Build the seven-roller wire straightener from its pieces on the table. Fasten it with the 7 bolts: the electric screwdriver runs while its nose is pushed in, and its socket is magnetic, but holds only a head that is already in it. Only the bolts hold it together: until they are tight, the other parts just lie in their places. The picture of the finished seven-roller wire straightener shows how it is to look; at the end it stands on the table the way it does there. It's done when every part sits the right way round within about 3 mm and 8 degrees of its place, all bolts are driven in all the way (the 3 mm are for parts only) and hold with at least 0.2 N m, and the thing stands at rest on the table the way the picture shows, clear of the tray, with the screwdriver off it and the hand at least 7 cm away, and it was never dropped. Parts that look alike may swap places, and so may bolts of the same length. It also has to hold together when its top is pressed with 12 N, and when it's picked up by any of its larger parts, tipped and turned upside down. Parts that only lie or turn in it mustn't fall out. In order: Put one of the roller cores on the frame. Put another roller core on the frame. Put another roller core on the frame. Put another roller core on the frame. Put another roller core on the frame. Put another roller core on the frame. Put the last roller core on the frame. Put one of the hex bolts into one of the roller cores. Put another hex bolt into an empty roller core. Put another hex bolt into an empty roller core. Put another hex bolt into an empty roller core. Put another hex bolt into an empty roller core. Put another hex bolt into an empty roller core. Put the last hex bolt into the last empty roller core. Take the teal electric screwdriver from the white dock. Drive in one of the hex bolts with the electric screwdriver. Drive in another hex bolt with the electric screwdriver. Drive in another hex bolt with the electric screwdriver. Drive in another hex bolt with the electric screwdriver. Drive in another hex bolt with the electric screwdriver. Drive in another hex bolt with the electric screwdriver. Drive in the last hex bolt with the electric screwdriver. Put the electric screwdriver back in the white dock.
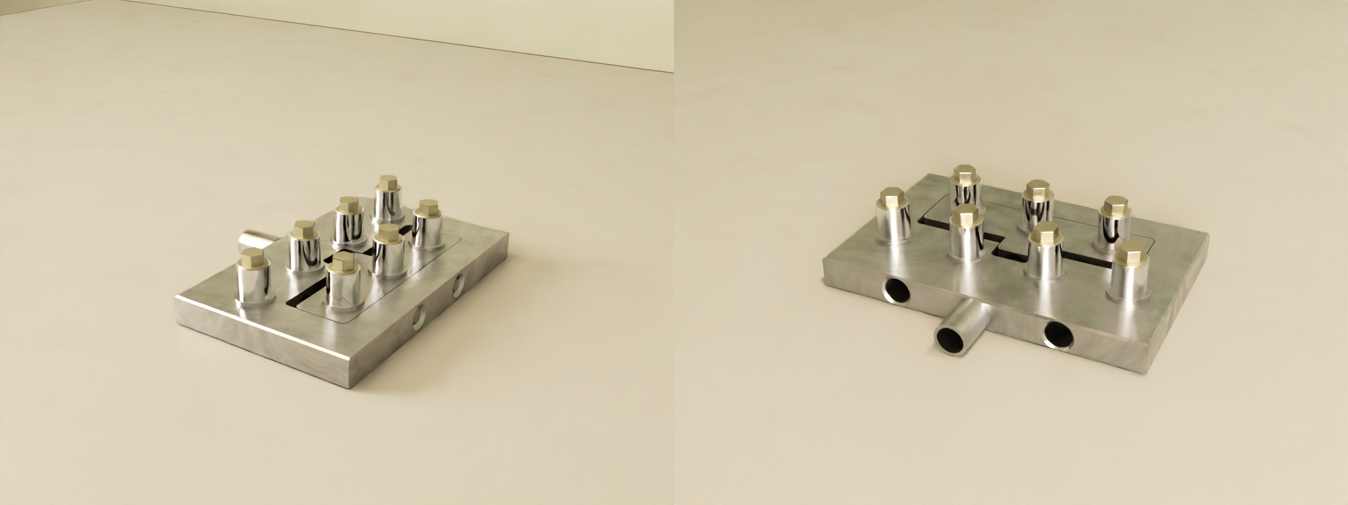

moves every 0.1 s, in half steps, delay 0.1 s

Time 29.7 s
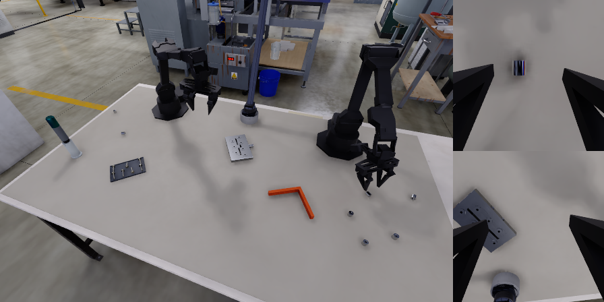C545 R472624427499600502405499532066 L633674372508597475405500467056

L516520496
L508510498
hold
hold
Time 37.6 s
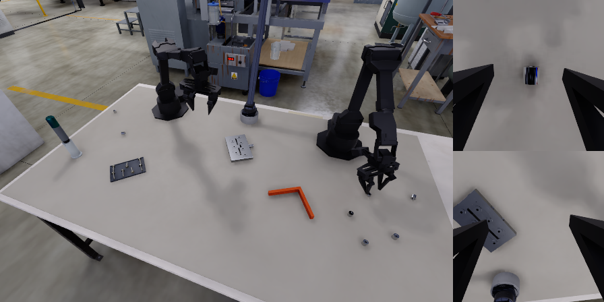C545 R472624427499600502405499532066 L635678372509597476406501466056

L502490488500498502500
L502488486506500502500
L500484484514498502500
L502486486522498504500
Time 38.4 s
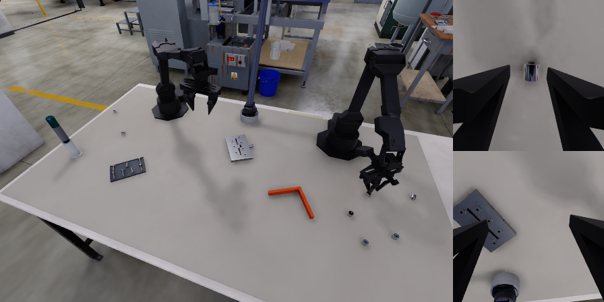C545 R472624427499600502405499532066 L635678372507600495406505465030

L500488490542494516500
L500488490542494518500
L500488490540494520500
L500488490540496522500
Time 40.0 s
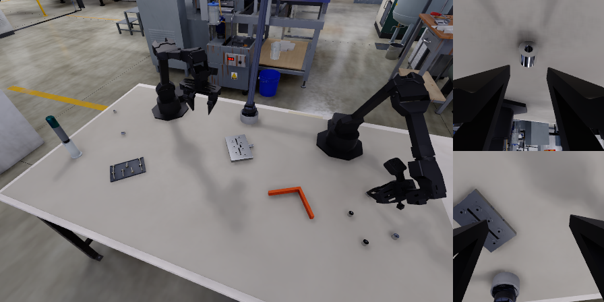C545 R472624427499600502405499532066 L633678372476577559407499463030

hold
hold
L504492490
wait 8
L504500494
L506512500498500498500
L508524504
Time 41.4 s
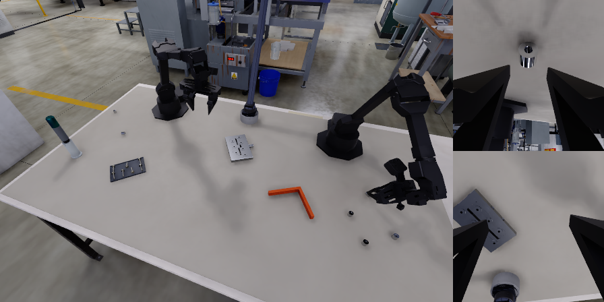C545 R472624427499600502405499532066 L633678372476577559407499463030

L508532506498500498500
L506528504
L504518500
L504508500
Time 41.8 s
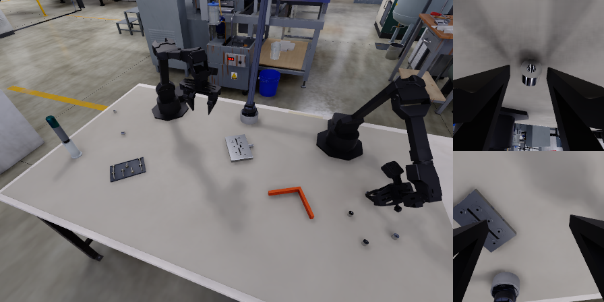C545 R472624427499600502405499532066 L634683372477578559407500464030

hold
hold
L504496500498498500470
hold
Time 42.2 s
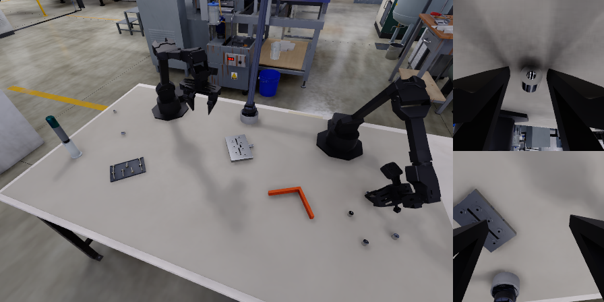C545 R472624427499600502405499532066 L634684372477578559407500464030

hold
hold
L502496498498500500500
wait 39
L502488496496500500500
L502476490494500500500
L502466488494500498500
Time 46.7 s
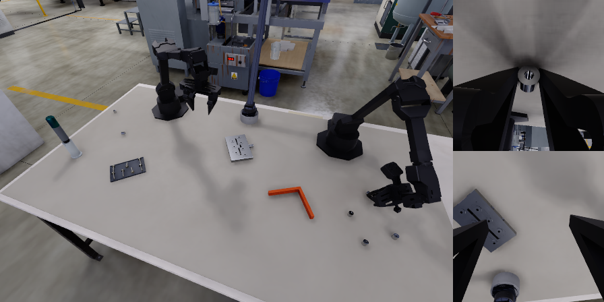C545 R472624427499600502405499532066 L634684372477577559407500463015

L500458488
L494454490492502496500
L486454498492506492500
L474454502490512486500
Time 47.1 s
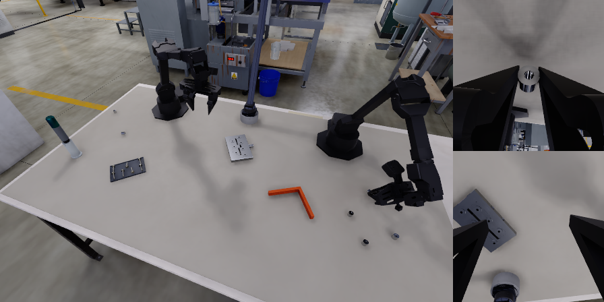C545 R472624427499600502405499532066 L634681373477577559407501463015

L460456506488518482500
L446460508484522476500
L438462508480526472500
L430462510476530470500
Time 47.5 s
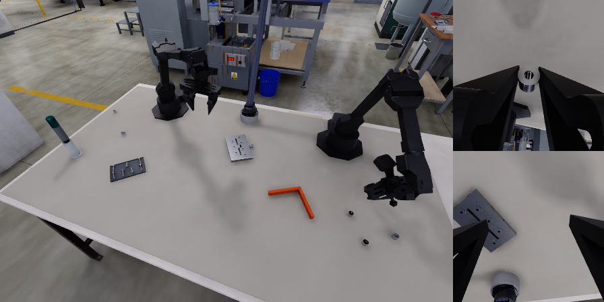C545 R472624427499600502405499532066 L628677374490581557405509471015

L426462512472532470500
L424462510470534472500
L422464508466534476500
L424466508466532478500
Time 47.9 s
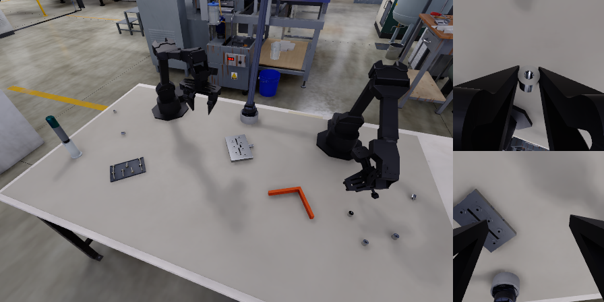C545 R472624427499600502405499532066 L617673376513587547404522485015

L424466510464532480500
L426468516464532482500
L426468522462532486500
L424470528464534488500
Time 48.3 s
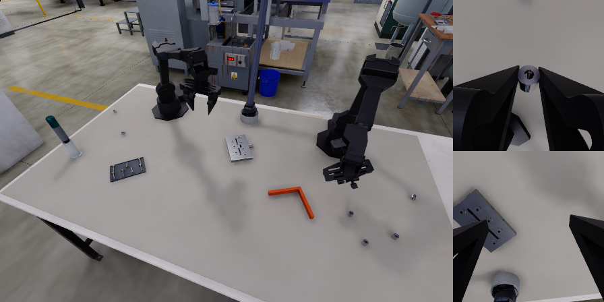C545 R472624427499600502405499532066 L604669379531591526406533498015

L422472536464536490500
L422474542464538490500
L420476546464540494500
L420476548464540496500
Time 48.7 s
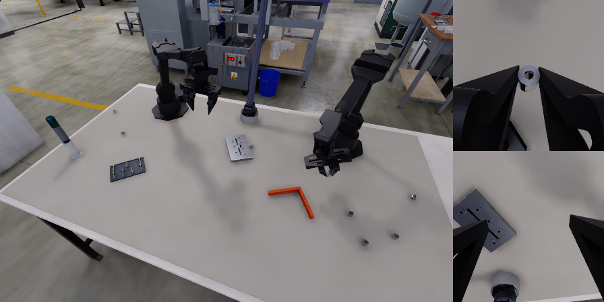C545 R472624427499600502405499532066 L594667384539592506408539508015

L420474550464540500500
L418474552464538504500
L416474554464538508500
L416476556464538512500
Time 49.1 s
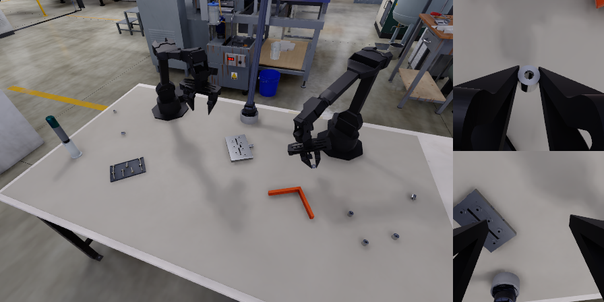C545 R472624427499600502405499532066 L581665392540590482412543519015

L418476558464536514500
L420476562466536518500
L422476566466536520500
L424476570468536524500
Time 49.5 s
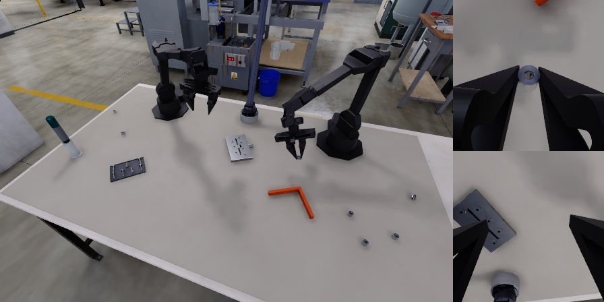C545 R472624427499600502405499532066 L568664403527586457414542529015

L422476572470534526500
L422480572472532528500
L422484572474532528500
L412486572476530532500
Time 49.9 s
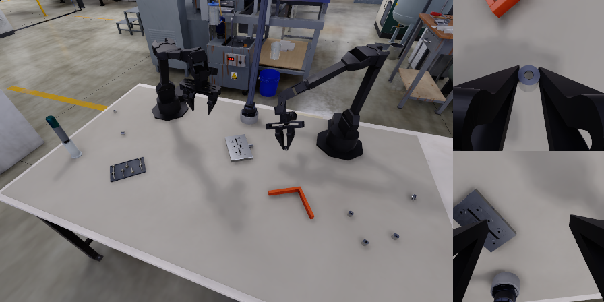C545 R472624427499600502405499532066 L558662413510581443414536536015

L398488574478528534500
L386486576480526540500
L374484578484524544500
L370486580486522546500
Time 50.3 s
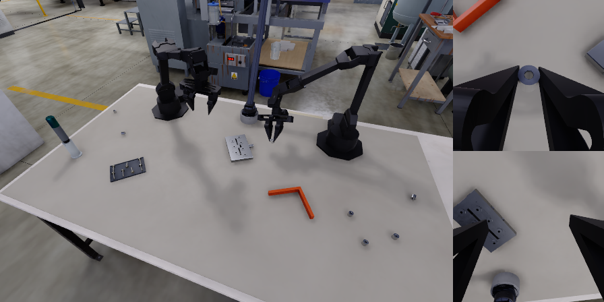C545 R472624427499600502405499532066 L544662424488574434414526544015

L368490580490520546500
L378496574492518544500
L392500566496516540500
L414506552498512532500
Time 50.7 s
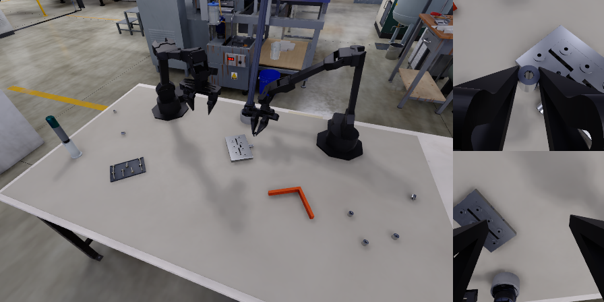C545 R472624427499600502405499532066 L524663436465564432415508552015

L436506540500508524500
L460508524500506516500
L480510512500504508500
L490506506
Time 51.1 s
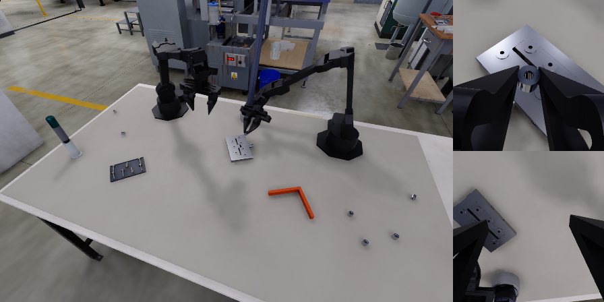C545 R472624427499600502405499532066 L518666440458561433416501554015

hold
hold
L498494502498502502500
hold
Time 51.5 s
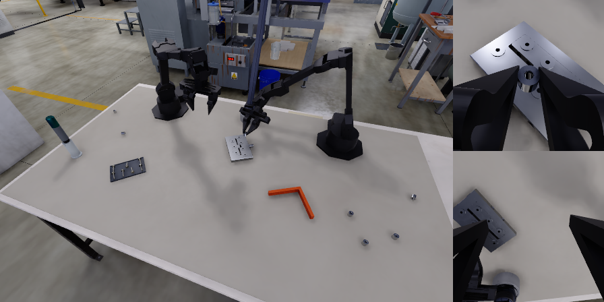C545 R472624427499600502405499532066 L517668441457561433416500554015

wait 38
L496490502
L488486496500500504500
L478484488500500506500
L470484472
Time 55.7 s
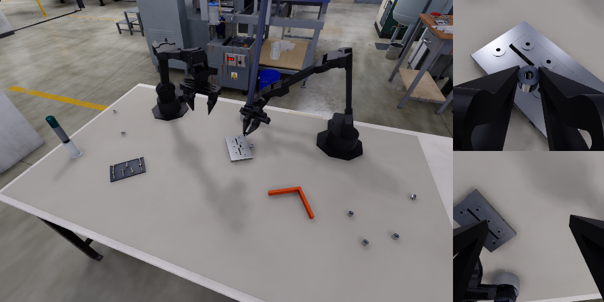C545 R472624427499600502405499532066 L517668441457561433416501555015

L462486456502498508500
L454492440
L448498432
L448506432500498506500
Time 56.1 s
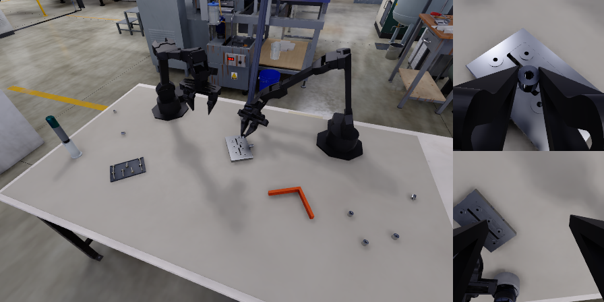C545 R472624427499600502405499532066 L514669436457561433416500554015

L452512438
L458516450
L466516464500500504500
L478512478
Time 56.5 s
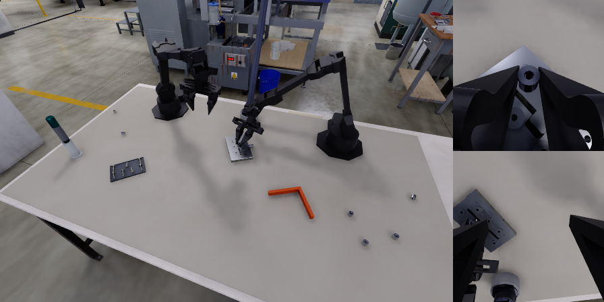C545 R472624427499600502405499532066 L508673426457561433416500553015

L488508488500500502500
L492500494
hold
hold
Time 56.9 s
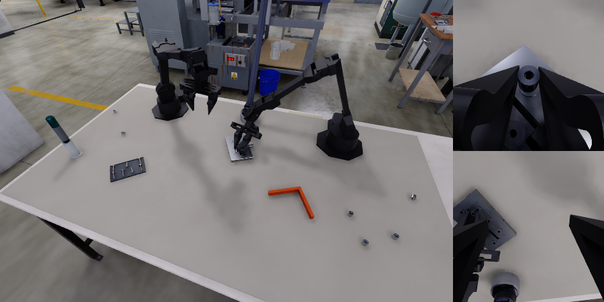C545 R472624427499600502405499532066 L507677424458562433416501554015

hold
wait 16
L490490496
L484494494
L484496494
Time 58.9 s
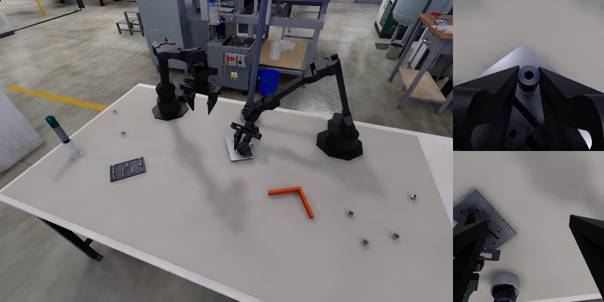C545 R472624427499600502405499532066 L507678424458562433416501554015

L482492494
L490494494
L496498494
L498498494
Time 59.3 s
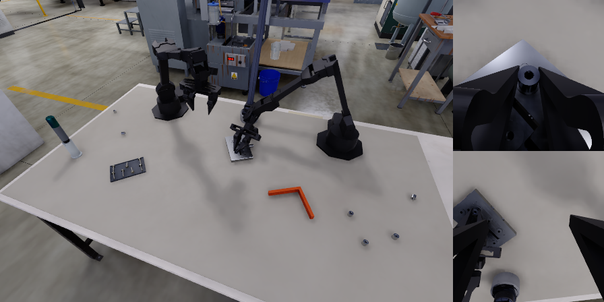C545 R472624427499600502405499532066 L506679424458562433416501554015

L500498494498498504515
L500496494498498502511
hold
L500492496500500502500
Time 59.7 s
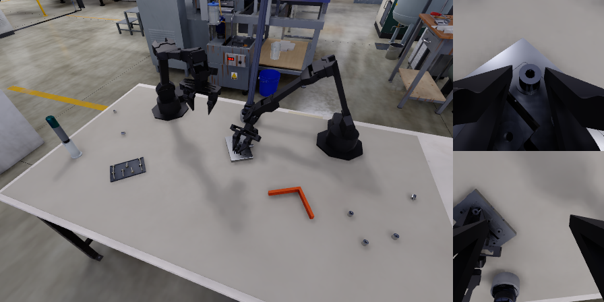C545 R472624427499600502405499532066 L506680424458561433415500553026

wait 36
L496480496500498504500
L494468494500500506500
L492458496500500508500
L488452496500500510500
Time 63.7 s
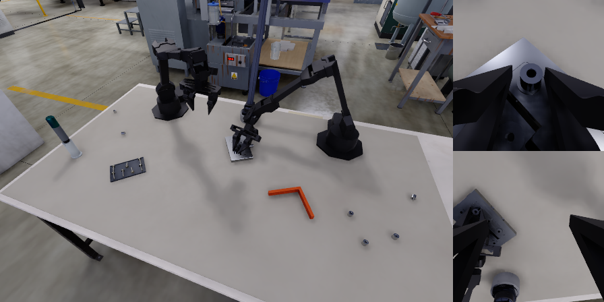C545 R472624427499600502405499532066 L506680424458561433416501554026

L486444496
L488444496
L492446496500498508500
L500448496500498506500
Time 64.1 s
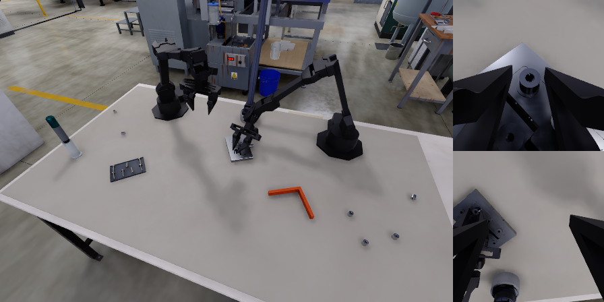C545 R472624427499600502405499532066 L506678424457561433416500554026

L510450492500500500500
L522452490498502496513
L544456482498504486500
L562458472498506480500
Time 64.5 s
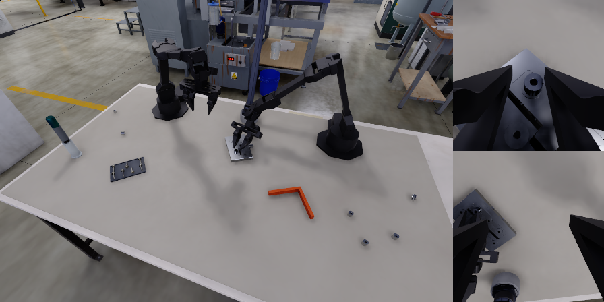C545 R472624427499600502405499532066 L509675423459562433417504555031

L582460466498506474500
L598462460500508470500
L608468462502510466500
L612470462504510466500
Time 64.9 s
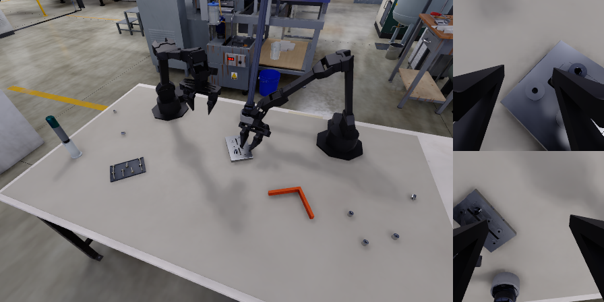C545 R472624427499600502405499532066 L519673420466567434421517559039

L614472460504510466500
L616472456506508468500
L616474450508506470500
L618478442512502470500
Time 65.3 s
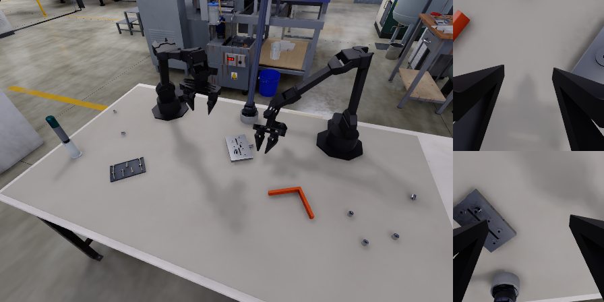C545 R472624427499600502405499532066 L537671414477574437431533564039

L616482434514500470500
L616486426518496470500
L618488420520494474500
L620488416524490476500
